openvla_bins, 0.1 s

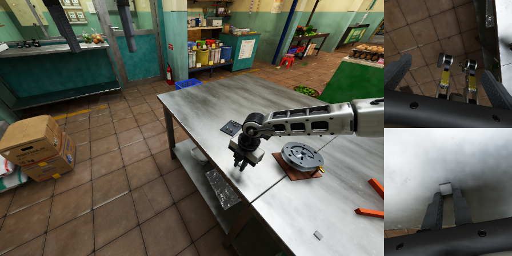R 189 151 552, 0 77 64, 62 50 -60, 17. L -187 -174 291, 0 77 64, 100 0 -1, 110. Base. Head 0 40. Camera 483, 0 -77 -64

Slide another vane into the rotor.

128 127 126 128 128 128 28 128 128 128 128 128 128 255 128 128 128 128 128
